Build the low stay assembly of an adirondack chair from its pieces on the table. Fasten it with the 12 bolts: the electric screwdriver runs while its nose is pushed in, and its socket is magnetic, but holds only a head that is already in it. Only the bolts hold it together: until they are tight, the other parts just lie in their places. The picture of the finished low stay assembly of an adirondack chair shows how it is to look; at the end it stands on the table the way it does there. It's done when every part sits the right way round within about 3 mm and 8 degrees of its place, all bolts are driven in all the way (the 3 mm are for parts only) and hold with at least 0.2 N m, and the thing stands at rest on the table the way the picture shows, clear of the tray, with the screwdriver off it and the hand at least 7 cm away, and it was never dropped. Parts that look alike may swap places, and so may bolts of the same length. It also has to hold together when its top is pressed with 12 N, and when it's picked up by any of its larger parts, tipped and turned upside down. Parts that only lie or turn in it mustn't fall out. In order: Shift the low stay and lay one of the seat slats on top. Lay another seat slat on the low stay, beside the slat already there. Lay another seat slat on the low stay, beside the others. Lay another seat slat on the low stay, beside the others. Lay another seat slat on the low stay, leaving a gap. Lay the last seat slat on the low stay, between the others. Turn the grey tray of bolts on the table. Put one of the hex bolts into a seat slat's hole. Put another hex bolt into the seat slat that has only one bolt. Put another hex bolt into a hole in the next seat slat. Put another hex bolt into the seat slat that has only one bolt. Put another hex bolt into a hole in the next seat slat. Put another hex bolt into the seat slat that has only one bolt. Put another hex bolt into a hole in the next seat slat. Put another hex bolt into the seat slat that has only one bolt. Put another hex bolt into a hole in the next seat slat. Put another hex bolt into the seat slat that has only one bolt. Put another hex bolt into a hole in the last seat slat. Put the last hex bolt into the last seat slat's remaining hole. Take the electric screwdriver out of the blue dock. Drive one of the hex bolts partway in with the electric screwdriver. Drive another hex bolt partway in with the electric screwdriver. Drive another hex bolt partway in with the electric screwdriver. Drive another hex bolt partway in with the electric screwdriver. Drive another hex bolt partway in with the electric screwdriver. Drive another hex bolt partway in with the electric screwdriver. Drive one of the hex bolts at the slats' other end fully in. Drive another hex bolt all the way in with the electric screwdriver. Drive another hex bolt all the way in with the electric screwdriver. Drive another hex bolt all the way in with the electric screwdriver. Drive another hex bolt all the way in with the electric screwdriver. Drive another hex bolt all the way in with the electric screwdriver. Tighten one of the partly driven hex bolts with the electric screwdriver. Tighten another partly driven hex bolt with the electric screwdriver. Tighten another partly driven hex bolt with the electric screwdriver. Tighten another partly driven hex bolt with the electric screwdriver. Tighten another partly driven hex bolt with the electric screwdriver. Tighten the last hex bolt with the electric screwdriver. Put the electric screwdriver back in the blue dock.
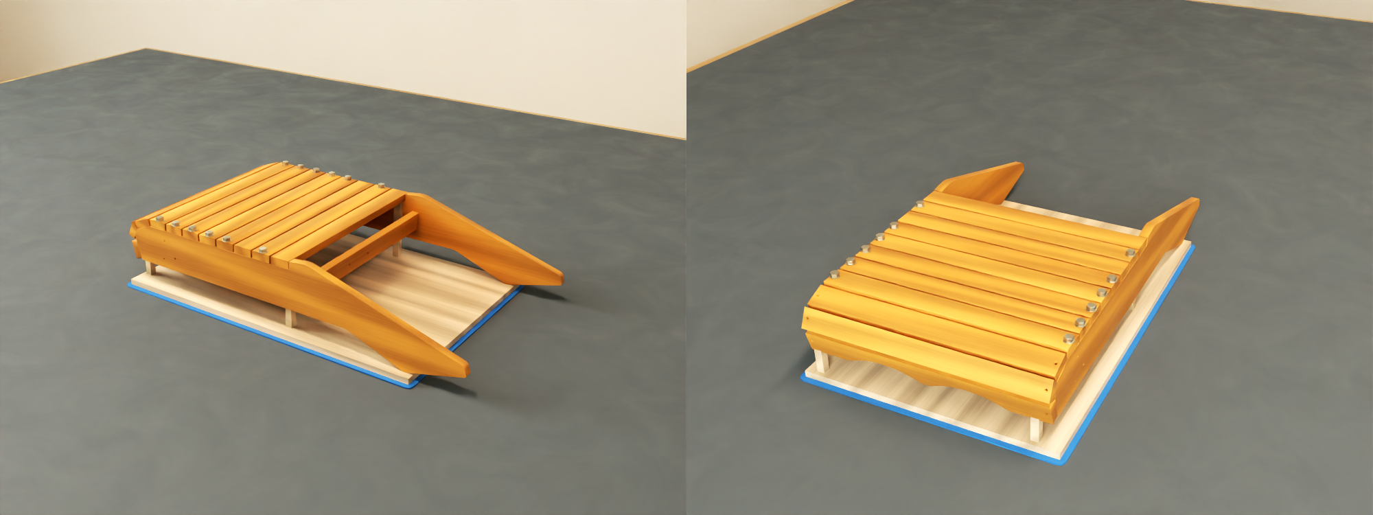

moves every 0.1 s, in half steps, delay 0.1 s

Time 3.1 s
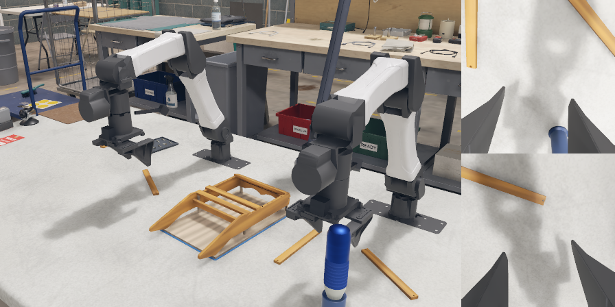C523 R437630547502600500576499435075 L549632452499600502577502436075

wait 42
R502500498500498500500 L500500500
R514496484494484501500 L491500511496498500500
R531494469488466501492 L482502524494494503492
R555494444484440500500 L471510547492492503500
R580492421480416500485 L459518575492492503484
R607490409476398498500 L454522599490494503500
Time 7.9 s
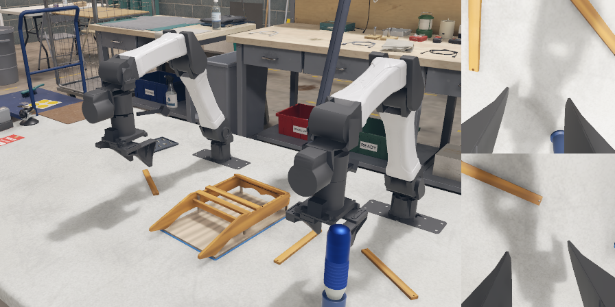C523 R440630543502600499583498445058 L547634456500600502577501437058

R625488403474388499492 L451526616490494503491
R633488408472384499500 L460530625490494503500
R640486415472384499492 L473534625492494503494
R645486423472386499500 L487532612494496503500
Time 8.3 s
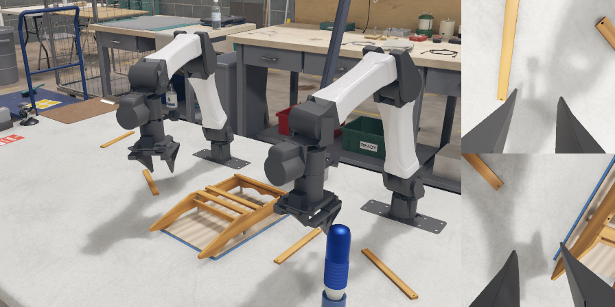C523 R457630530506600493599494491042 L542638473501600502576500435042

R648488431472388497492 L497526591494496501500
R649488439472392497500 L502516562494498501500
R648490449474398497495 L504510538494500501500
R637488462476408496500 L504504518
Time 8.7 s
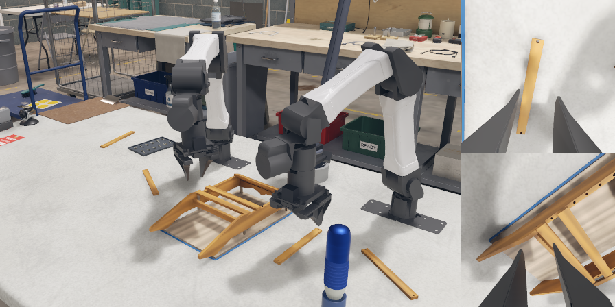C523 R478630520512599488591494540029 L542643488504600502575499434042

R620486472478422496500 L503500506494500503503
R589484485483444496500
R558484494 L500496500494500503495
hold
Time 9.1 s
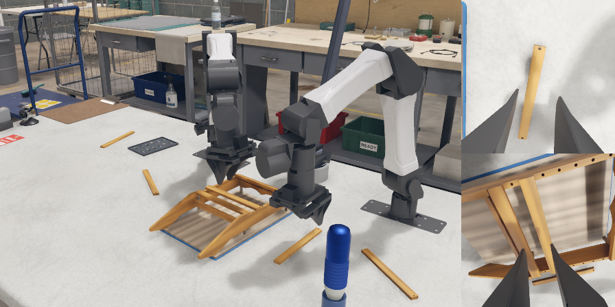C523 R495631517517598487572497569029 L542643489504600502575498433043

R514484501492490497503
hold
hold
R506486499494496499495
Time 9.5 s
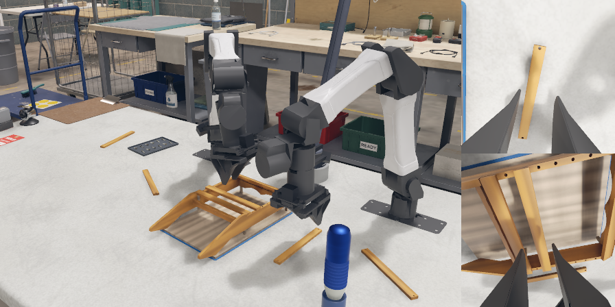C523 R497630517518597487569497572032 L542643489504600502574498433040

hold
hold
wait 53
R506490497492498499500 L498502496496498502503
R505502489488500501500 L491520487
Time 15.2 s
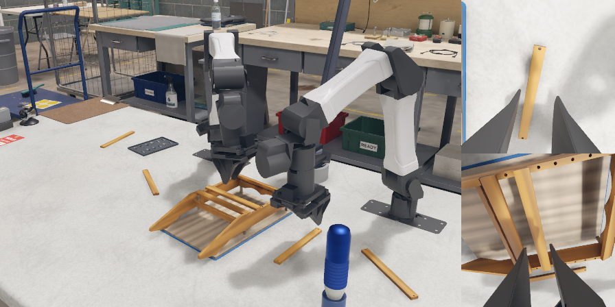C523 R497630517518597487569497573027 L542643489504600502574498433040

R506516481484504502500 L481540476496498502493
R508532481 L470556465494498505500
R508542481 L464570459494500505497
R509550487492504503500 L462570458
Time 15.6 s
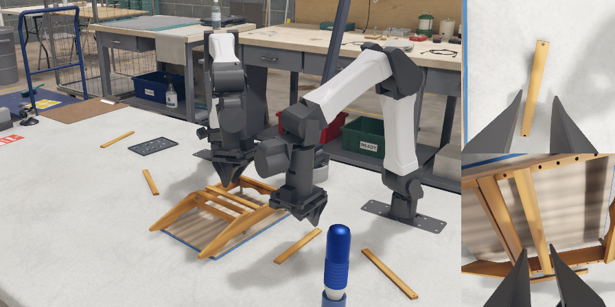C523 R497633516518597485569498572027 L540645488502600501575499434036

R508552495498502502500 L466562461494500505500
R506544501502502504500 L479550472496500500500
R504536504506502503500 L492540481498500498500
R505530506 L501528486
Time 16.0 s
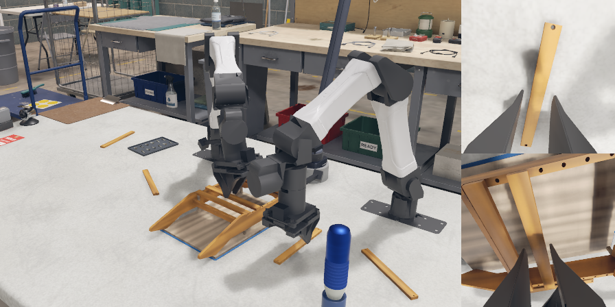C523 R498640516518597484570499572027 L536654485502600500575499434034

L505522489
hold
hold
L512516495499502494500
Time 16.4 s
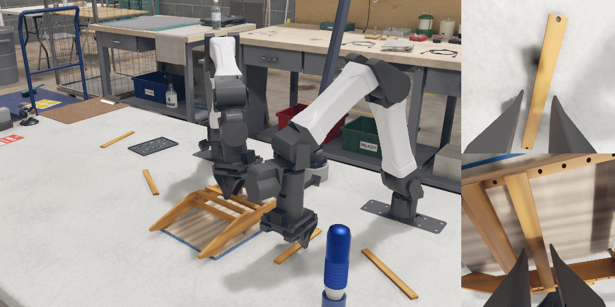C523 R498641516517597485570499572027 L535656484501600500575499434034

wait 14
R502522504
hold
L512514497499500494476
hold
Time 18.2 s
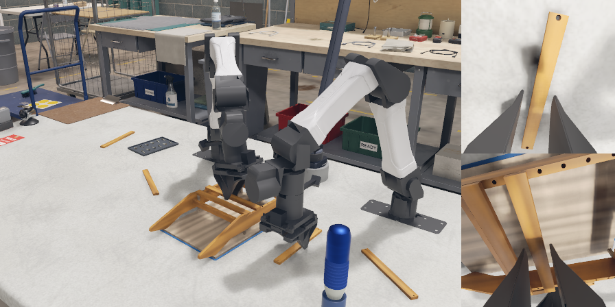C523 R498641516517597485570499572027 L535656483501600500575499434026

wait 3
L512514497499500494494
hold
hold
L512512497
L510494495500502496500
L507468493498502498500
L515446490498504498500
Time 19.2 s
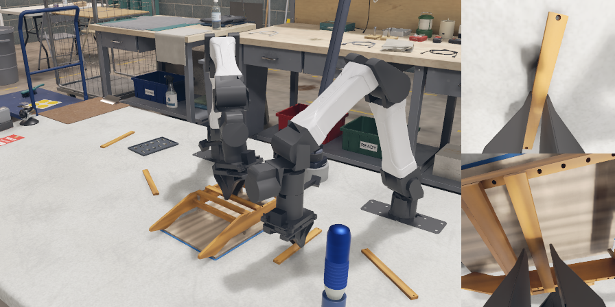C523 R498641516517597485570499572027 L535656484501600500575499434015

L524426483500506498500
L533404470498506498500
L546386457498506500500
L563380449500506500500
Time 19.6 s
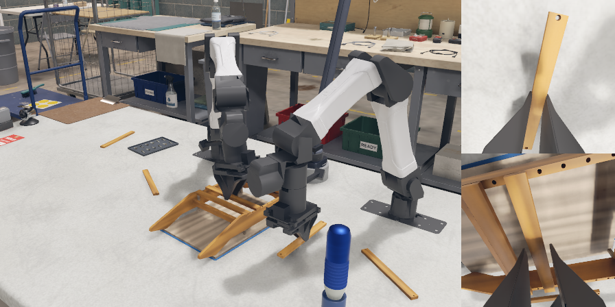C523 R498641516517597485570499572027 L538649482503600501574498433015

L577380446
L579390450500506500500
L572406458500504502500
L553426470498504504500
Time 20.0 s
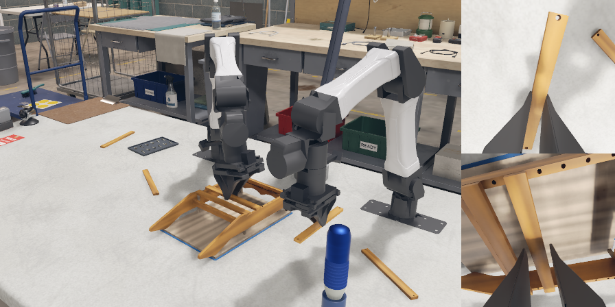C523 R498641516517597485570499572027 L546635474502600500575499434015

L530448479496502504500
L513464487
L503476492496502504500
hold
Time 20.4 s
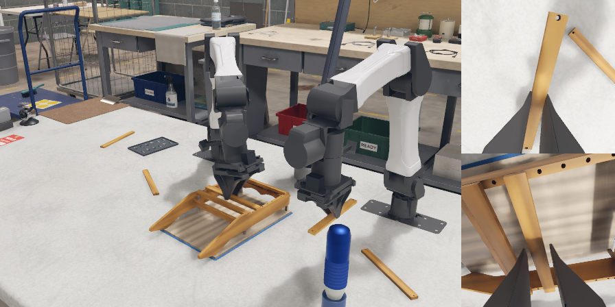C523 R498641516517597485570499572027 L551630471501600500575499434015

hold
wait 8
R502522504504500502495
hold
hold
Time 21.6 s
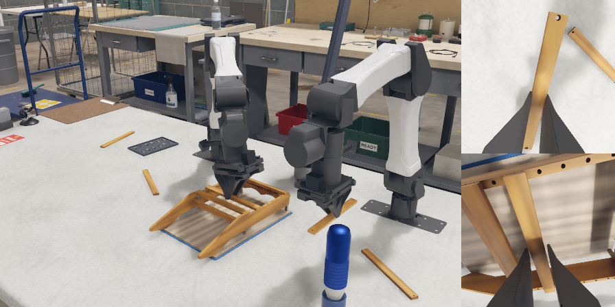C523 R498641516517597485570499572022 L551629471501600500575499434015

hold
hold
R502520504504500502495
hold
hold
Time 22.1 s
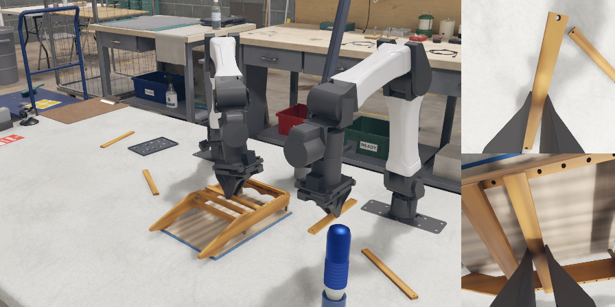C523 R498641516517597485570499572017 L551629471501600500575499434015

hold
R502520504504500502483
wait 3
R502510504
R502490504502500502500
R506480503502498502500
R512476501502492502500
R526472499502482500500
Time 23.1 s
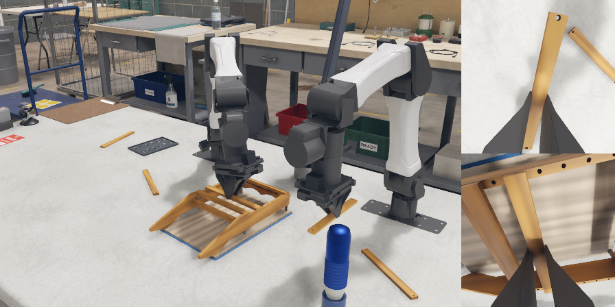C523 R498641516517597485570499572016 L551629471501600500575499434015

R546466497502472500500
R568466495502462498500
R588472491500452498500
R597480488500448498500
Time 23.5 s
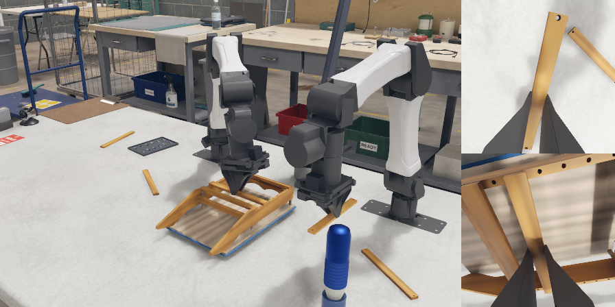C523 R503638516518598487563498578016 L551629471501600500575499434015

R605486487500444498500
R607492485498444496500
R603498481498446496500
R593502481496450496500
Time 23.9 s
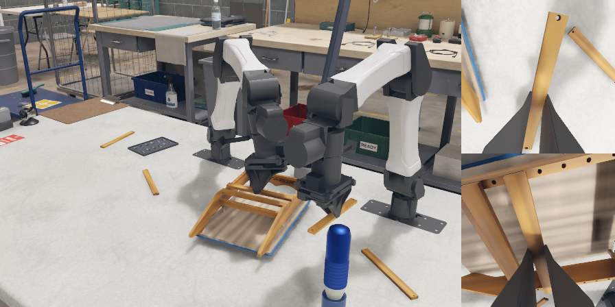C523 R517637514521598492543498590016 L551629471501600500575499434015

R578506480496458496500
R562506476494468497500
R549504471489480495500
R533502472
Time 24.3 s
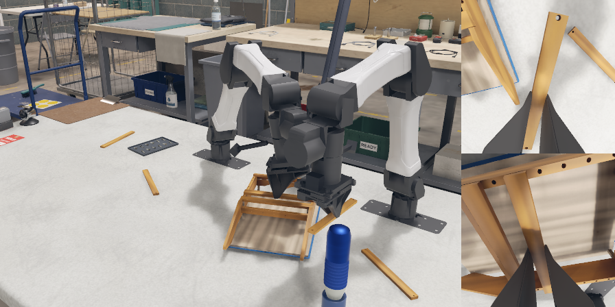C523 R527639513523597495526499596016 L551629471501600500575499434015

R520506484
R513508489494494497500
R511510493
R508512499
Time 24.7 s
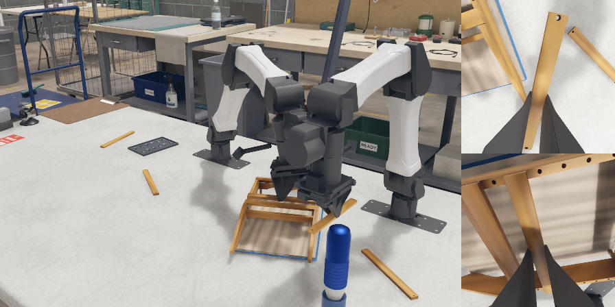C523 R529640511523597494525500597016 L551629471501600500575499434015

R506510503500496498500
R506508503
hold
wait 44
R506508503500496498515
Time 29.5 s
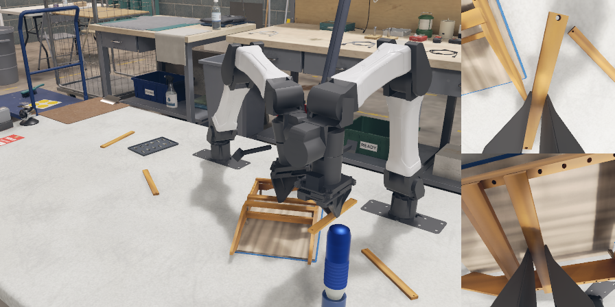C523 R529641511523597494524500597016 L551629471501600500575499434015

R506508503500496498511
hold
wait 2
R508492503500496498500
R507478507502496498500
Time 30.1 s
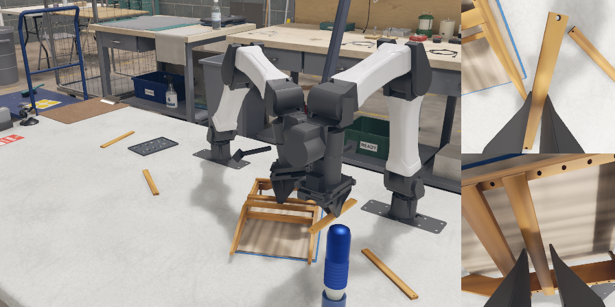C523 R529641512523597494524500597027 L551629471501600500575499434015

R504454504499506494500
R502426496495518488500
R509410473488534477500
R517408452480550466504
R518422444481566456500
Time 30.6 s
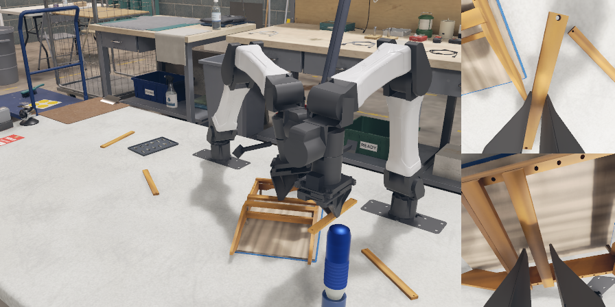C523 R529638511524597493528500596027 L551629471501600500575499434015

R514442442485576449500
R514450438486580445500
R514456442488580441500
R515456446492576439500
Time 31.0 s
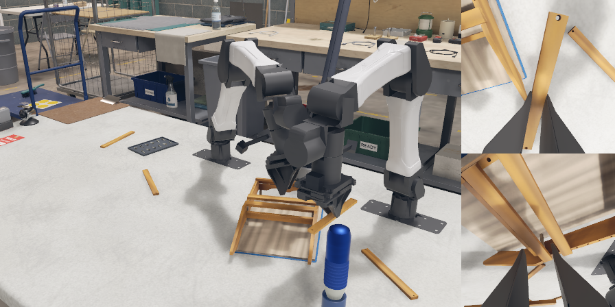C523 R529631505536591479553498585031 L551629471501600500575499434015

R514450444492574437503
R512440442489570433500 L502480496
R510434445489568431497 L504472496498500502500
R505432449489564429500 L490466499501494506500
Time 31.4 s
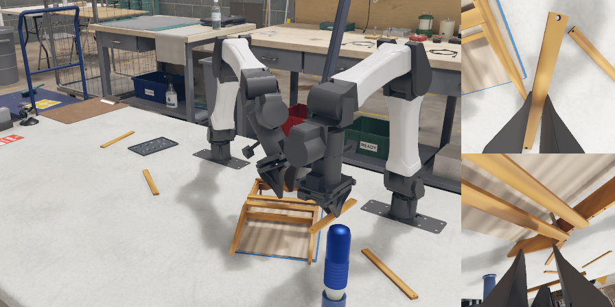C523 R529630498547580463578482560034 L551629471501600500575499434015

R503430453491562427500 L468464503505486512500
R500428460490558423500 L430462499503476530500
R499426466490554421500 L391462493499468548500
R495424474490548419500 L366468492498462561500
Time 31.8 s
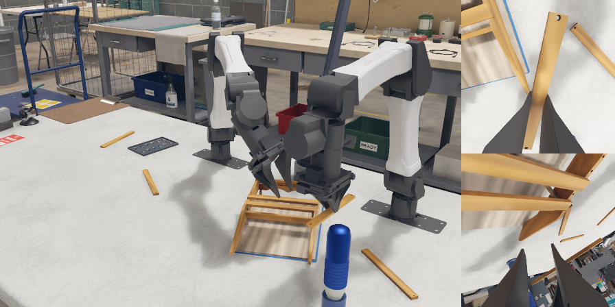C523 R528626494554566448584459536031 L547625470496600499577503437015

R492420483490544419505 L354474489499460570500
R487416493489538417500 L348472489502460576500
R482414504489534415500 L348468491504464578500
R478412516489528413500 L359464496508468578500
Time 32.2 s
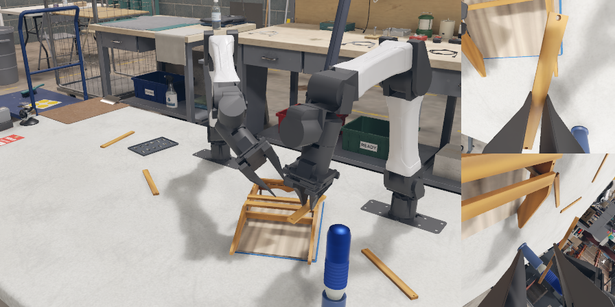C523 R525623493559548435573434518036 L531623469471596496584523451015

R475412531489524413500 L365458498510472577500
R473410549489516413500 L371452501512476579500
R471410569489510411500 L378448506514480579500
R471412591491504412500 L389444513518484579500
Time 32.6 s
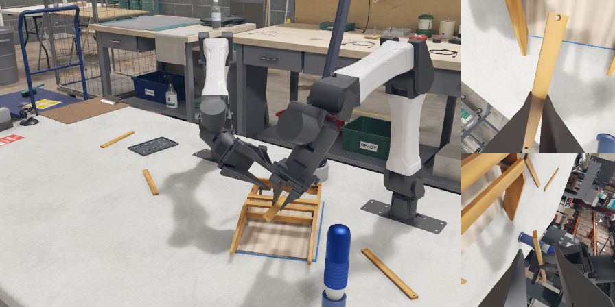C523 R520620498562527426547412508036 L516622468446584495579549464015

R471414610491498416500 L398442521518490581500
R476424615494496426500 L411440529520494580500
R481436612496494438500 L423438538522500580500
R485452590498494456500 L437434549522506578500
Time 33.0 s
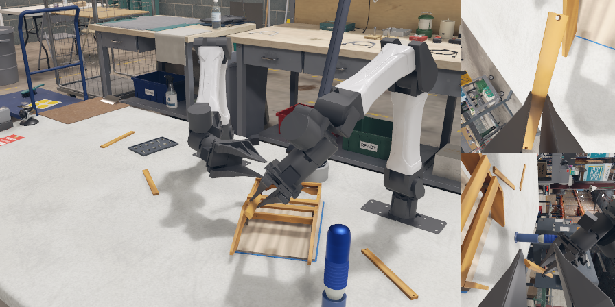C523 R516617509564509424517402503036 L506621469427568496566570473015

R488474564499496474500 L447428556522510578500
R492482539 L465426566522516576500
R494486523 L482426576522522576500
L501436584523528572500
